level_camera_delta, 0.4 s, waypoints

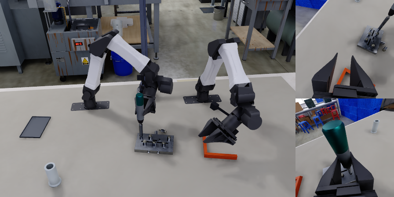R -41 681 859, -27 38 -88, -96 0 29, 30. L 206 726 757, -70 64 -31, -25 18 95, 40. Camera 847, -1 58 81, 100 1 0

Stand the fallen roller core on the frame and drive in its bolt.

R499491498502501499490 L484506511482525492500
